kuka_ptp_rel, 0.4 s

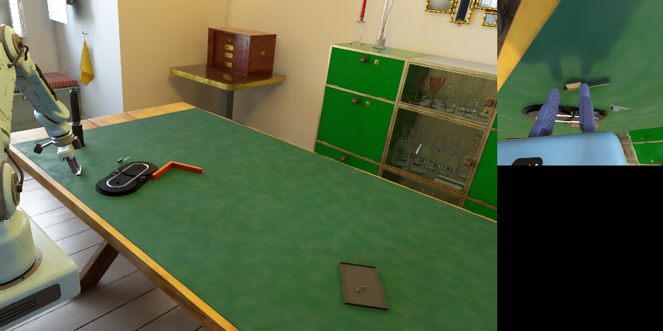R joints -64 54 -15 91 -15 40 78, 430 441 31, 22 -13 -97, 48 88 0, 31. Torso joints 492. Base. Camera -90 -794 640, 69 59 -42, 68 -73 8

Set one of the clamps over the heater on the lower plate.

PTP_REL {A1 0.07, A2 1.08, A3 -0.02, A4 -1.07, A5 0.26, A6 0.15, A7 0.35}
